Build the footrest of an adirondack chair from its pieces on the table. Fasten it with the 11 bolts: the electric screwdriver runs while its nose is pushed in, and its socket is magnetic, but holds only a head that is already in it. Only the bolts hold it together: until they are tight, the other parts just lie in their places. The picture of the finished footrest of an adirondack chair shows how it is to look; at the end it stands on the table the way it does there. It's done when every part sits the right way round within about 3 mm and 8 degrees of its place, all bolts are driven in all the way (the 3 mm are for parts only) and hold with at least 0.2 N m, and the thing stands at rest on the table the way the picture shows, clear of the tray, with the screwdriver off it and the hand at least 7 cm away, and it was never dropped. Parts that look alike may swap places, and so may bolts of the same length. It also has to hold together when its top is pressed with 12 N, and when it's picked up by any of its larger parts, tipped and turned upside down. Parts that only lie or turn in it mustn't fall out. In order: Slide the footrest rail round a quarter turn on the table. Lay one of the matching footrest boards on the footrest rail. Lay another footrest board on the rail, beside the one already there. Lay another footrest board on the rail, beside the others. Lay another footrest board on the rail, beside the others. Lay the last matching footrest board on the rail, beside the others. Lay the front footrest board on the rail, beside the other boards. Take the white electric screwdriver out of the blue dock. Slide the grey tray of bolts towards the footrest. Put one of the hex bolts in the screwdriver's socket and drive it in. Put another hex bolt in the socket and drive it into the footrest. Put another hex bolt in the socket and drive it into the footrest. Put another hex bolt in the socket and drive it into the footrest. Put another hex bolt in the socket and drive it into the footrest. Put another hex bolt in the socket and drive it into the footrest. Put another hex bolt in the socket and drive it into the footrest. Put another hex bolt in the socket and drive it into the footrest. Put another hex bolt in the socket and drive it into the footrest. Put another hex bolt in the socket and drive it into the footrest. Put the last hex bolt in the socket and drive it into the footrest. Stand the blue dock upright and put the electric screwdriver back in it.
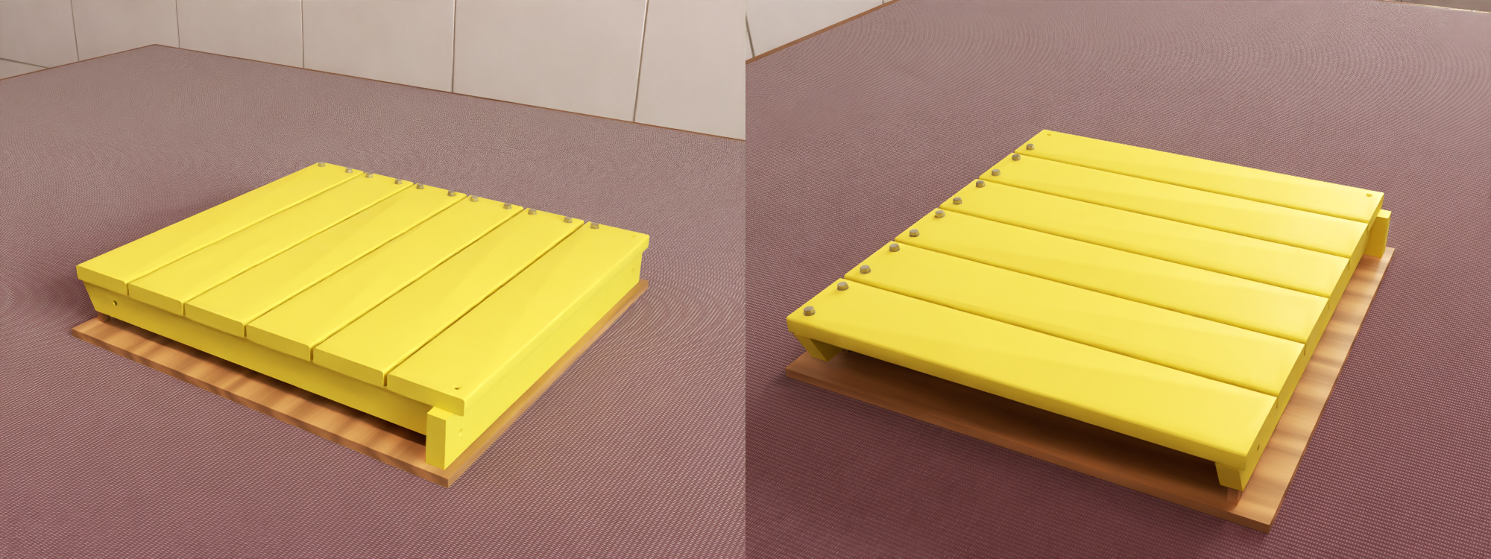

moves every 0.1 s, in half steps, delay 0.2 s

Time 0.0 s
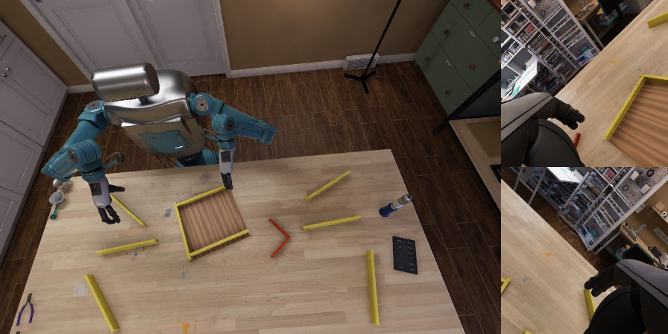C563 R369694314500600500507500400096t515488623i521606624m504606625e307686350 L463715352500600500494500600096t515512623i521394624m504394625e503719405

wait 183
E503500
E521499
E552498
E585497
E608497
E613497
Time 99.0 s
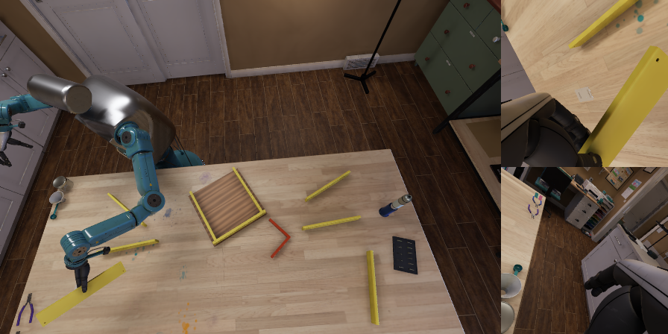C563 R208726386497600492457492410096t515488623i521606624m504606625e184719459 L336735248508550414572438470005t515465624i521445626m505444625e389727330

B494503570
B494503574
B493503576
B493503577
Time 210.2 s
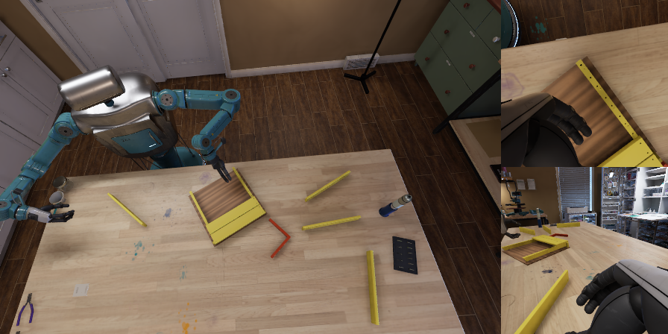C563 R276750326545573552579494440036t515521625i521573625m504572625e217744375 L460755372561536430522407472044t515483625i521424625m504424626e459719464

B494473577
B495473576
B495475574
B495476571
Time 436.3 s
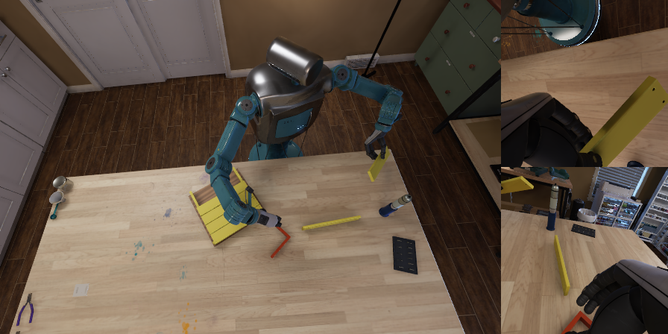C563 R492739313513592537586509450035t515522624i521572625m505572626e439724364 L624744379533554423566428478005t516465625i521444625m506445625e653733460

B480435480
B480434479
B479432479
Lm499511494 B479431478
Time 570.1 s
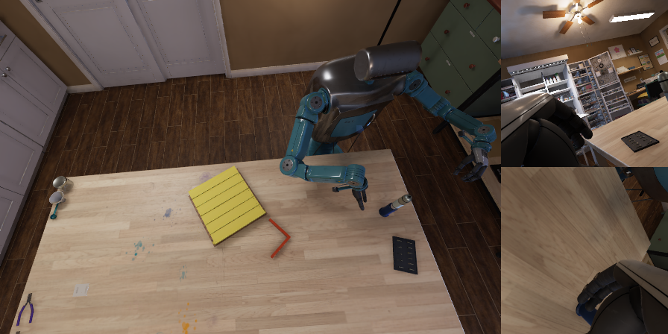C563 R609754329533570437541549577045t515517624i521577626m504577626e534741371 L720748357446570452508560579036t515479624i521427626m504428625e735754464

R506496491528512478500
R503496492528512478500
R503498492528512480500
R506498491528512480500
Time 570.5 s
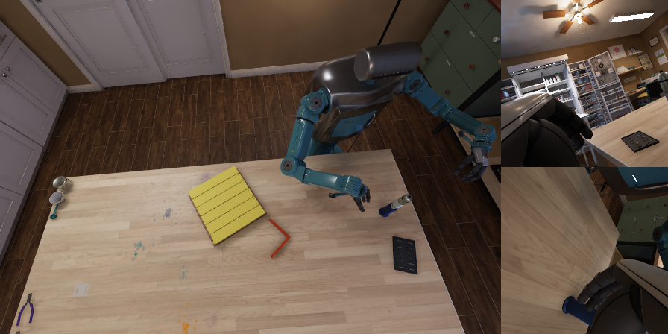C563 R610753328540577450553525581045t515517624i521577626m504577626e535743371 L720748357446570452508560579036t515479624i521427626m504428625e735754464

R506498491528512478500
R503500492528512478500
R503500492528512478500
R505498493528512478500
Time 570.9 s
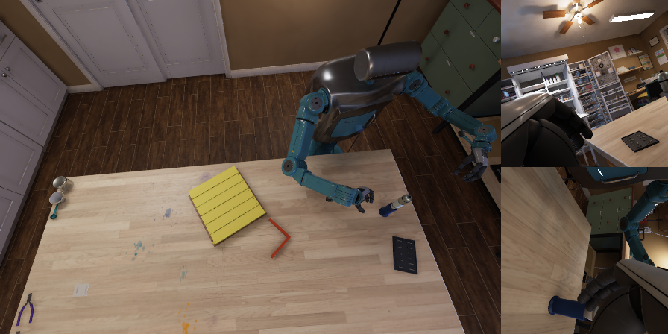C563 R611753327549579462562499578045t515517624i521577626m504577626e537746372 L720748357446570452508560579036t515479624i521427626m504428625e735754464

R505500493528510480500
R506500491528510480500
R506500491528512478500
R504500490528512478500
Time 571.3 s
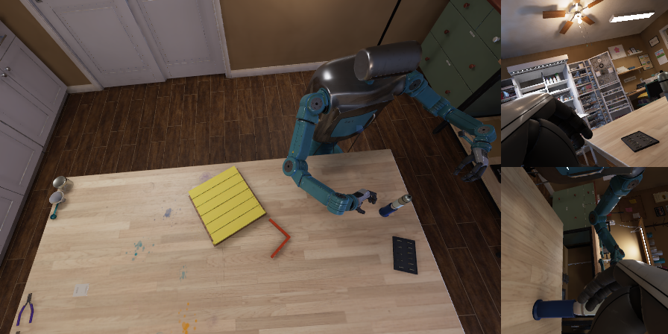C563 R612753325558577474566474571045t515517624i521577626m504577626e539749373 L720748357446570452508560579036t515479624i521427626m504428625e735754464

R504500490528512480500t500496501i500503500m500503500
R504500490529512482500t500491501i500509500m500509500
R504500490531510485500t500486500i500514500m500514500
R506498491532510487500t500483500i500517500m500517500
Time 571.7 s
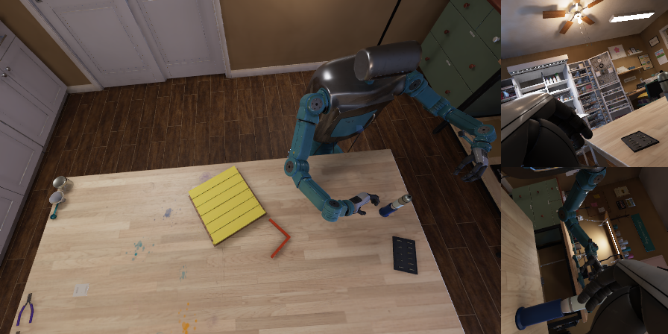C563 R614752324568572484566451557049t515515625i521579626m504579626e541752375 L720748357446570452508560579036t515479624i521427626m504428625e735754464

R508500491532510491500t500484499i500514500m500517499
R508500491533508495500t500485498i500514498m500515499
R507498493535506498500
R508496491536506500500
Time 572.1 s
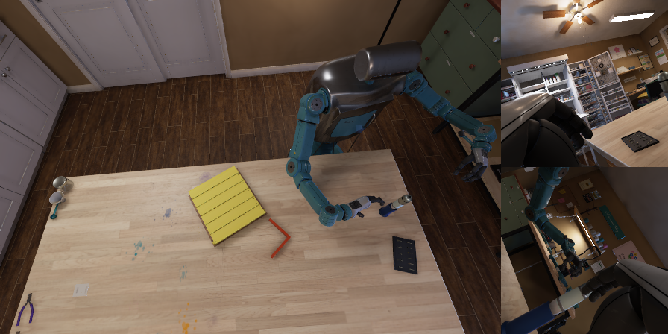C563 R615752322573569496565434538089t515495624i521599626m504600625e543753375 L720748357446570452508560579036t515479624i521427626m504428625e735754464

R508498491536506502500m500501500
R506498491536506502500
R505498493536506502500
R507498493536506502500
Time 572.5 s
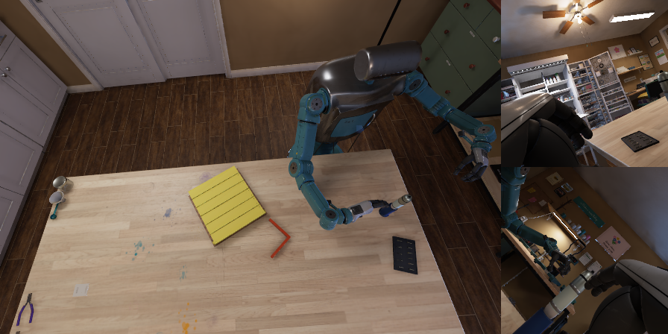C563 R617752321573568511566427517096t515488623i521605624m504606625e546751373 L720748357446570452508560579036t515479624i521427626m504428625e735754464

R508500491536506502500
R506502491536506500500
R506500491536506500500
R506500491536506502500
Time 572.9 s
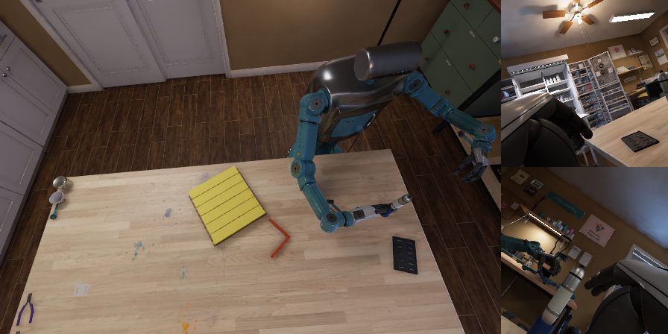C563 R618751320573564526567426494096t515488623i521606624m504606625e548750372 L720748357446570452508560579036t515479624i521427626m504428625e735754464

R506500491536506502500
R506500491536506502500
R506502491536506500500
R506502491536506500500
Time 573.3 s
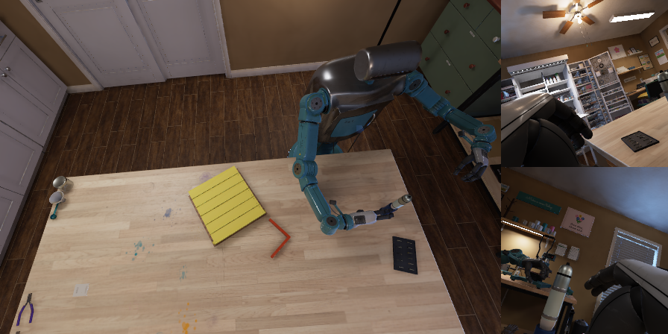C563 R619751319574555539567431472096t515488623i521606624m504606625e550750371 L720748357446570452508560579036t515479624i521427626m504428625e735754464

R505502493536506502500
R507502493536506502500
R507502493538506502500
R508502491538506502500
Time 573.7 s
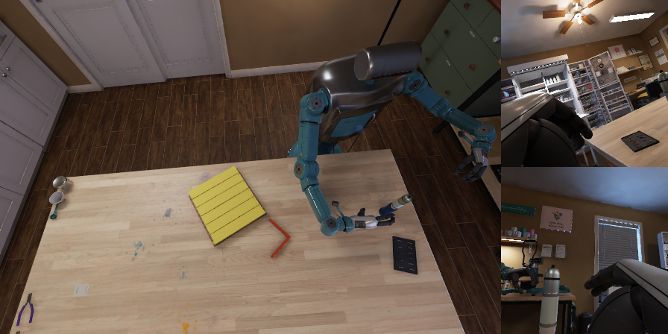C563 R620751317575544549566442452096t515488623i521606624m504606625e551750371 L720748357446570452508560579036t515479624i521427626m504428625e735754464

R508502491536508500500
R507502493536506500500e493504503
R507502493536506502500
R505500493536506502500
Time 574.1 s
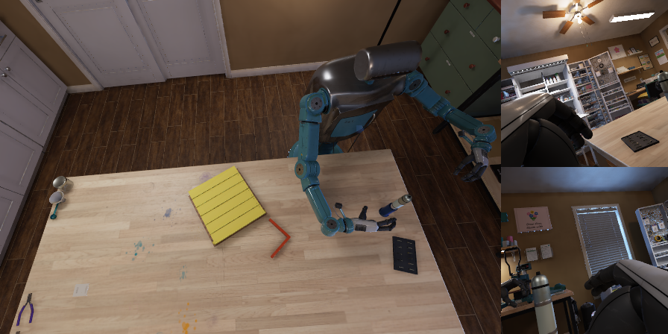C563 R622751316577530556563458435096t515488623i521606624m504606625e551751372 L720748357446570452508560579036t515479624i521427626m504428625e735754464

R507500495536506500500
R507502495536506500500
R509502497534506501500
R512502500532506501500
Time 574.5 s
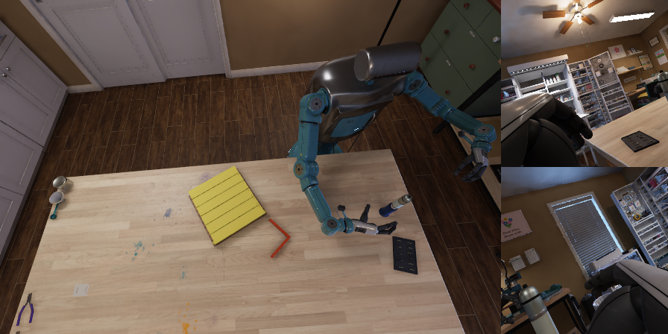C563 R623750315579515559561478424096t515488623i521606624m504606625e551752373 L720748357446570452508560579036t515479624i521427626m504428625e735754464

R519500507528504501500
R526498514520504501500
R531500519514504500500
R535500522
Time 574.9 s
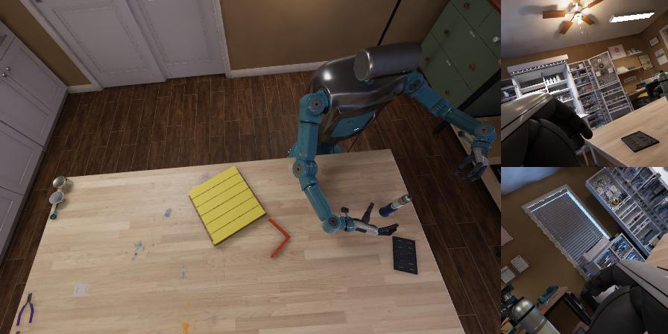C563 R628750316582502558558497418096t515488623i521606624m504606625e550755375 L720748357446570452508560579036t515479624i521427626m504428625e735754464

R535502522
R526500516500500500500
R515502510
hold
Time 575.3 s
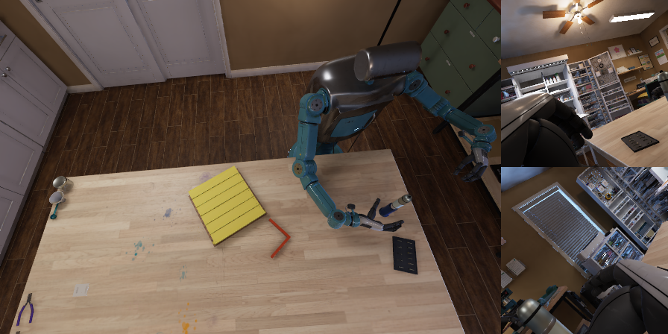C563 R634750319582500557557500418096t515488623i521606624m504606625e551758377 L720748357446570452508560579036t515479624i521427626m504428625e735754464

R502500500
hold
hold
hold
hold
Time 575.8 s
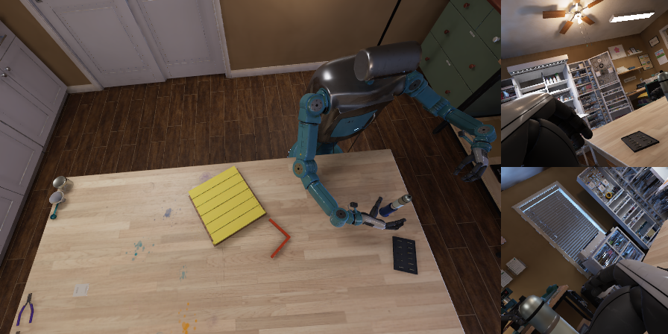C563 R635750320582500557557500418096t515488623i521606624m504606625e551758378 L720748357446570452508560579036t515479624i521427626m504428625e735754464

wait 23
R502500502
R505500505
R513502510
R523500520
R534500528
R545500536
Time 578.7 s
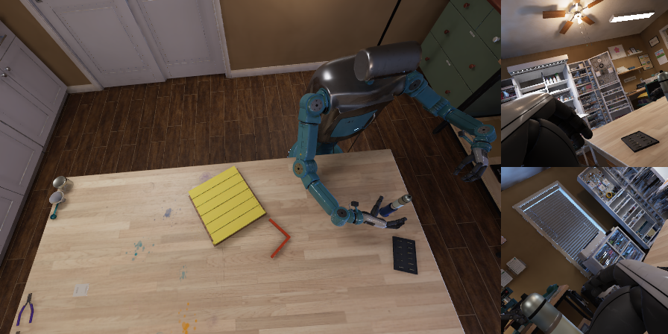C563 R638750322582500557557500418096t515488623i521606624m504606625e552760379 L720748357446570452508560579036t515479624i521427626m504428625e735754464

R552500539502498500500
R554500539e513508510
R552500539
R547500534
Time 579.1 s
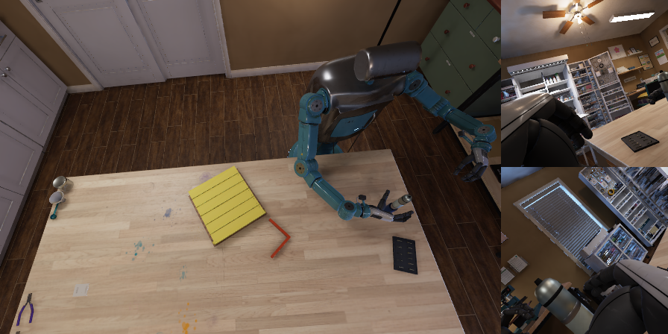C563 R648750330582500558558500418096t515488623i521606624m504606625e554762381 L720748357446570452508560579036t515479624i521427626m504428625e735754464

R540500529
R531500521
R522498516
R515498508
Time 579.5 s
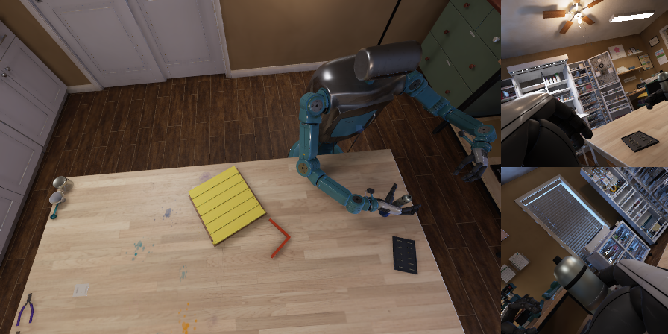C563 R657750336582500558558500418096t515488623i521606624m504606625e557764383 L720748357446570452508560579036t515479624i521427626m504428625e735754464

R507500505
hold
R500502500
hold
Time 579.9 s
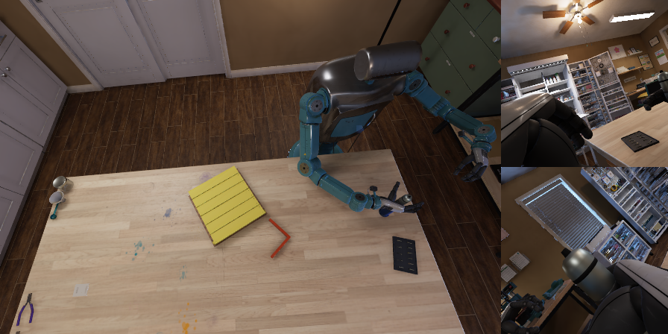C563 R659750338582500558558500418096t515488623i521606624m504606625e558764383 L720748357446570452508560579036t515479624i521427626m504428625e735754464

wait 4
Ri500498501
Rt502503501i500492503m500498500
Rt508520504i500461500m500479499
Rt514549499i499438476m501444479
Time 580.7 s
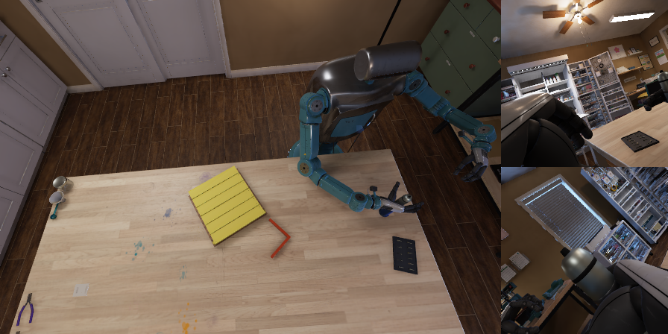C563 R659750338582500558558500418096t515488623i521605624m504606625e558764383 L720748357446570452508560579036t515479624i521427626m504428625e735754464

Rt513566484i499448445m501439450
Rt510550481i499479445m500462448
Rt505529482i500500468m500490463
Rt503513489i500503488
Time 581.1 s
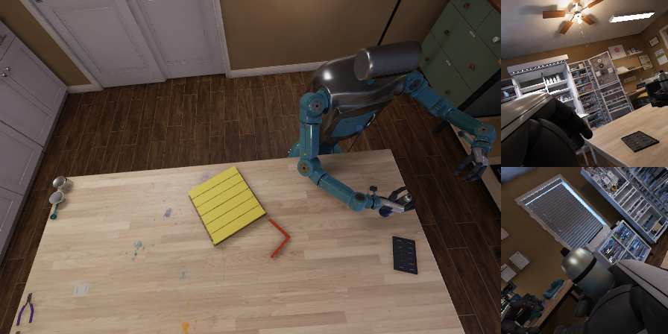C563 R659750338582500558558500418000t530544619i520538586m505543589e558764383 L720748357446570452508560579036t515479624i521427626m504428625e735754464

Rt502506493i500503491m500501488
Rt499505495i501504489m501502488
Rt501504497i501505489m501503487
Rt501502498i501505488m501504488
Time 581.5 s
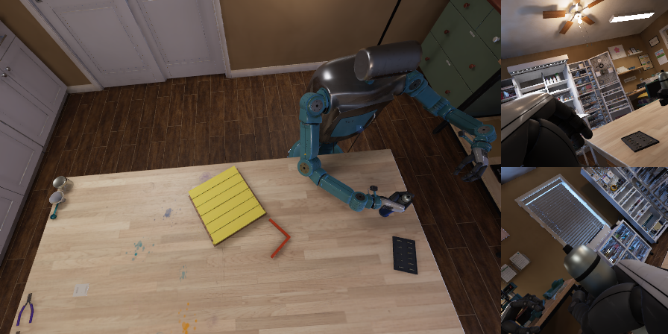C563 R659750338582499558558501418000t534561604i520538573m505538573e558764383 L720748357446570452508560579036t515479624i521427626m504428625e735754464

Rt501503498i501506488m500505488
Ri501507487m500505486
Ri501508487m500506486
Ri501508486m500507486
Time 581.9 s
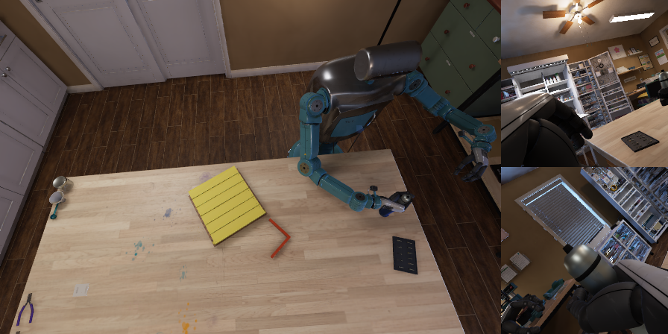C563 R659750338582499558558501418000t535562604i520537572m505537572e558764383 L720748357446570452508560579036t515479624i521427626m504428625e735754464

R497500495t500503498m500507485
Rm500508485
hold
Rm501509484
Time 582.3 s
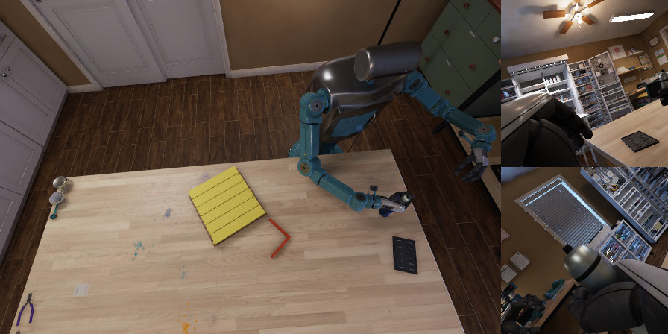C563 R659750338582499558558501418000t535562603i520537571m505537571e558764383 L720748357446570452508560579036t515479624i521427626m504428625e735754464

Ri501508486m501508484
hold
Ri500508486
Rm500508484
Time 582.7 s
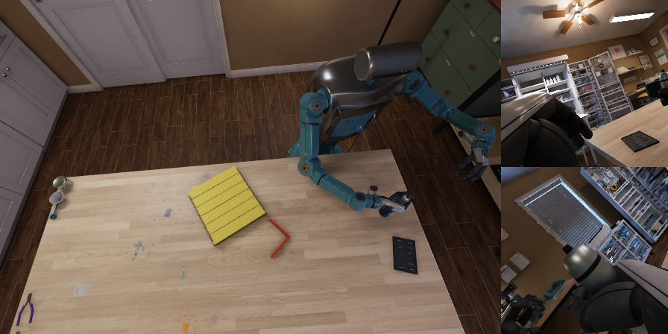C563 R659750338582499558558501418000t535562603i520536571m505537571e558764383 L720748357446570452508560579036t515479624i521427626m504428625e735754464

hold
hold
Rm501509484
hold
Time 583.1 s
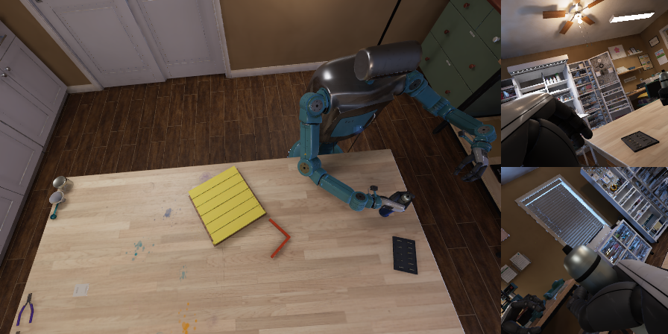C563 R659750338582499558558501418000t535563603i520536570m505536570e558764383 L720748357446570452508560579036t515479624i521427626m504428625e735754464

Ri502508486
hold
hold
hold
Rm501509484
hold
hold
hold
Rm501509483
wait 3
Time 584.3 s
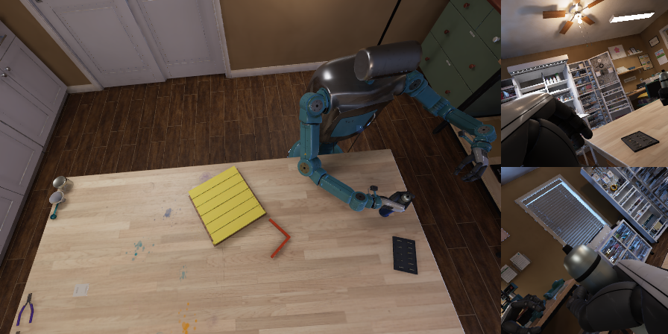C563 R659750338582499558558501418000t535563603i520536570m506536569e558764383 L720748357446570452508560579036t515479624i521427626m504428625e735754464

hold
hold
hold
Rm500509484
hold
hold
hold
Ri501509487m501509484
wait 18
Rm501509485
hold
hold
hold
hold
hold
hold
hold
hold
hold
hold
hold
hold
Ri502509487
hold
hold
hold
Rt499503499
Ri501509487
hold
hold
hold
Rt499503498
Rm500509485
hold
hold
hold
hold
Rm501509485
hold
hold
hold
hold
hold
hold
hold
hold
hold
hold
hold
hold
R495498495
R495496495 L502502498502498498500
R495490493 L511504498505496497500
R495480495 L519506497507492495500
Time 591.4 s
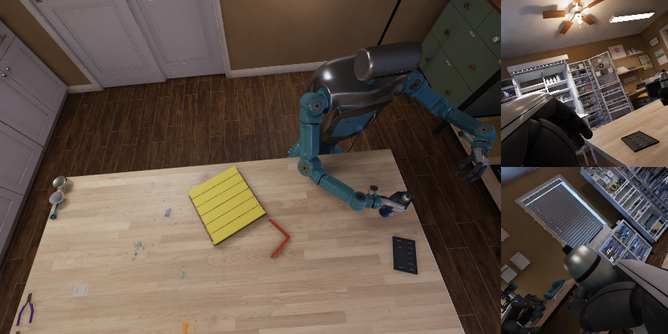C563 R659750338582498558558501418000t535563603i520536570m505536569e558764383 L720748357447570452507560580036t515479624i521427626m504428625e735754464

R495468495 L529510495509488491500
R496458497 L540514492514484486500
R500448498 L552518492519480485500
R502442500498500502500i502509488 L558522493521478483500
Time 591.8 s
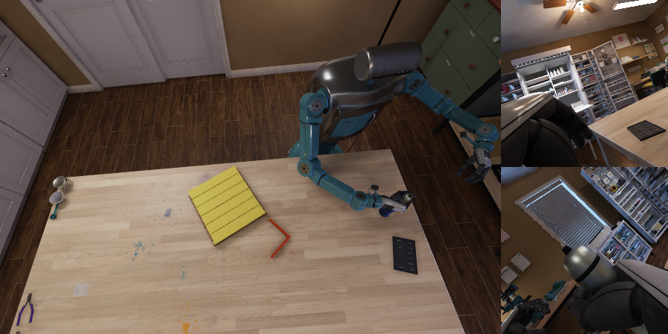C563 R658744338582499557557501418000t535563603i520536570m505536569e557763381 L726750356455576454504554584036t515479624i521427626m504428625e738750465

R500434500 L560522491521476481500
R498426500498500502500 L558524491523476481500
R493426503498498500500e486466471 L560522491523476481500
R487430508496496497500 L562522490521476481500
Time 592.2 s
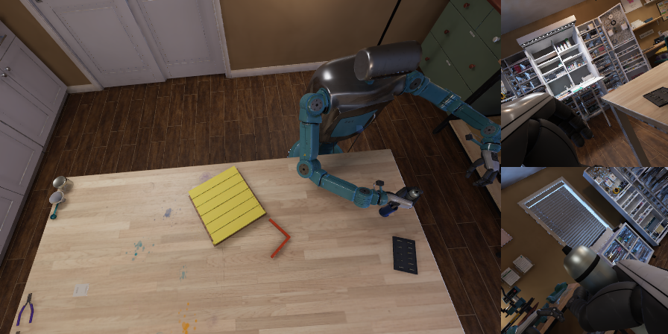C563 R659731338582499558558500418000t535563603i520536570m505536569e556758377 L739756355472588461496540592036t515479624i521427626m504428625e742743463

R471440516497492495500 L561522488521476481500
R458446524497486491500 L557522487521476481500
R442456533496480485500m501510486 L557522489522476479500
R429464539495476481500 L558522489522476479500
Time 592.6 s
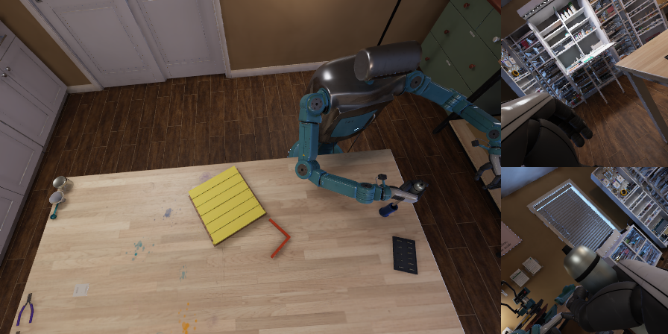C563 R653718341578497562562497422000t535563603i520536570m505536569e552754374 L753761353490596472484526595036t515479624i521427626m504428625e743740458

R420470544493474479500 L560522490523474481500
R416472545493472479500 L562524490523476481500
R418472545493470479500 L560526490521476481500
R420470544495470479500 L557526489519478481500
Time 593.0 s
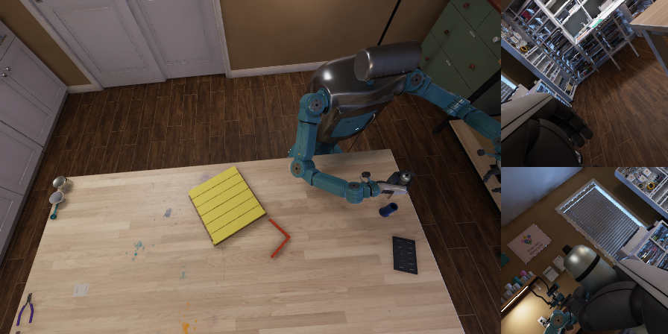C563 R637711350565489575573484434000t535563603i520536570m506536569e547758378 L766766351507599489469513594036t515479624i521427626m504428625e742738448

R431474539495474481500 L548520490517480482500
R444482533496480485500 L538516490516484486500
R460488524498484489500 L528512492512488490500
R473492516497488491500 L517508495507492493500
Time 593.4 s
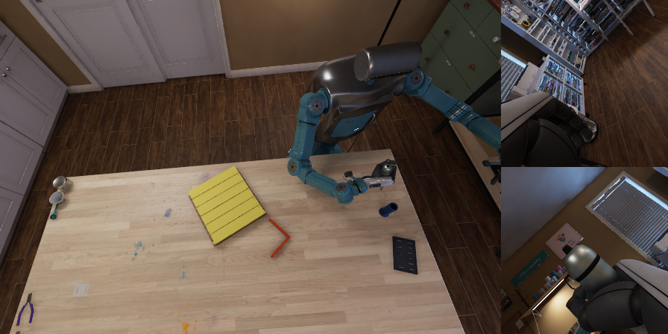C563 R622705359550483585580472447000t535563603i520536570m506536569e544761381 L777770350519598504457505590036t515479624i521427626m504428625e739737438

R487496508 L509504497
Ri501509487
Rm500510487
L500500500
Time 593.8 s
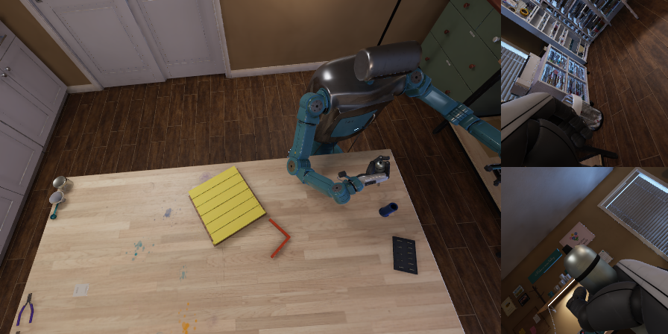C563 R618704361545482588582469452000t535563603i520536570m506536569e544761382 L780771349522597507454503589036t515479624i521427626m504428625e738736435

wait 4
B500500498
B500500489
B500500476
R498498500498500500500 B500500463
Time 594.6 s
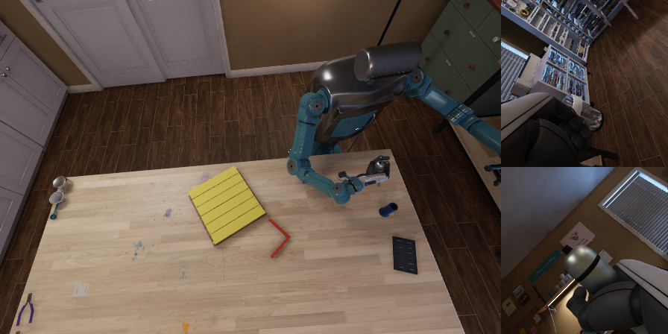C563 R617704361545482587582469451000t535563603i520536570m505536569e543761383 L779771348522597507454504589036t515479624i521427626m504428625e737736434

B500500452
B500500442
B500500434
B500500429
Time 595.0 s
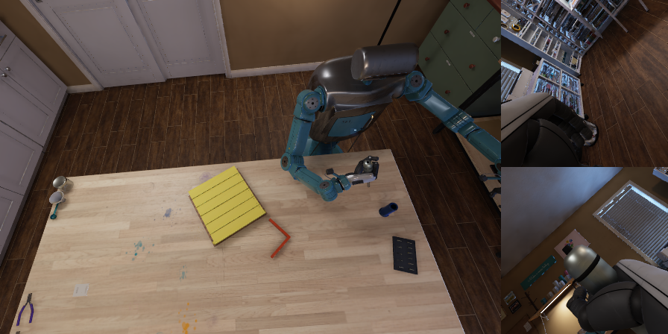C563 R603704361556482581575469442000t535563603i520536570m505536569e531761393 L762771328522597505466503594036t515479624i521427626m504428625e730736416

B500500426
B500500425
B500500427
B500500431
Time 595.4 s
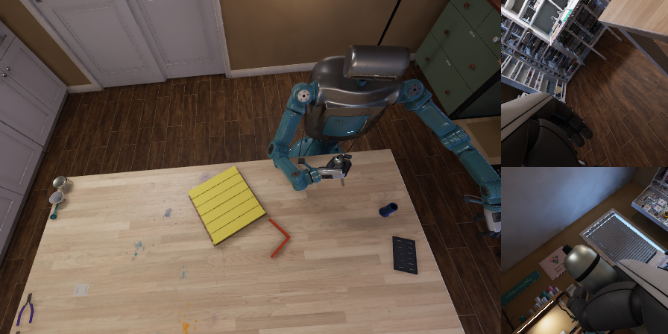C563 R578704365572482567560469427000t535563603i520536570m505536569e514761412 L726771298523597500487503599036t515479624i521427626m504428625e714736391

B499500438
B499500447
B500500457
B500500468
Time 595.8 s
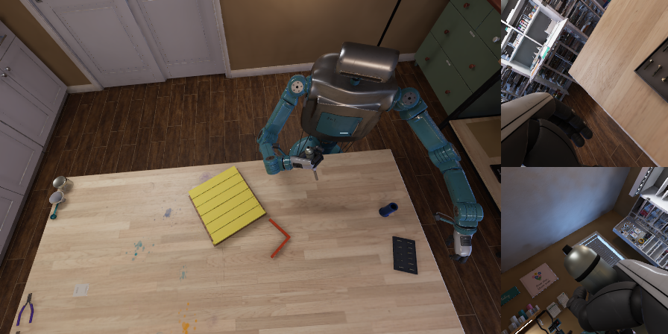C563 R556704374584482551544469416000t535563603i520536570m505536569e504761432 L688771279522597495507503600036t515479624i521427626m504428625e696736372

B500500481
hold
L502500499
hold
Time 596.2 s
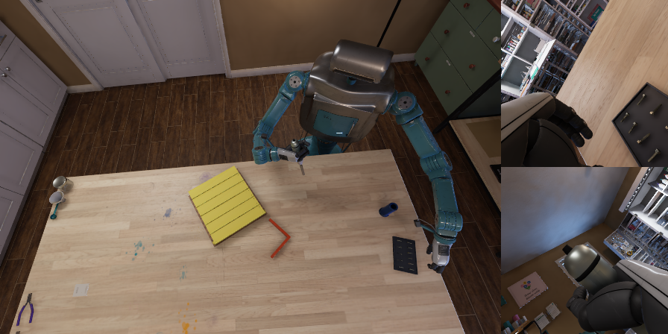C563 R548704379588482544537469413000t535563603i520536570m505536569e501761439 L671771273522597493516503599036t515479624i521427626m504428625e689736367

hold
hold
hold
Rm500510488
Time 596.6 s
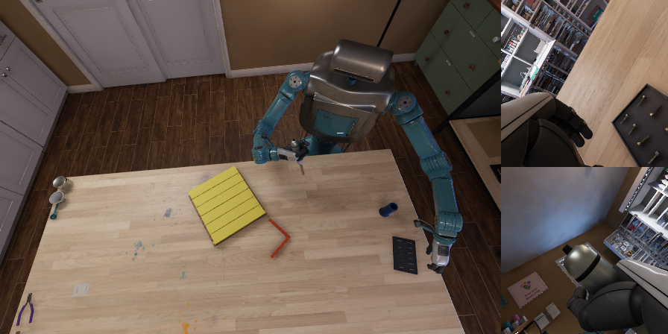C563 R548704379588482544537468413000t535563603i520536570m505536569e501761439 L672771273522597493515504599036t515479624i521427626m504428625e689736367

hold
hold
hold
hold
hold
hold
hold
hold
hold
hold
hold
hold
Rm501510487
hold
hold
hold
hold
hold
hold
hold
hold
hold
hold
hold
Ri502509488
hold
hold
Rm500510487
hold
hold
hold
hold
Ri501508487
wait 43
Ri502509488
hold
hold
hold
Ri501509488
